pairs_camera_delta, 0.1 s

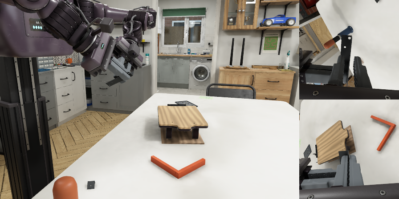R -69 -69 604, 62 52 59, -12 81 -57, 1. L -87 -69 644, -13 81 -58, 62 52 59, 15. Base. Camera 395, 1 -97 -25

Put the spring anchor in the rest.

R: position x=+0 y=+0 z=+0 grip=-1 | L: position x=+0 y=+3 z=-1 rotation rx=-0.1 ry=+0.0 rz=+0.0 | base forward=+0 left=+0 turn_left=+0.0
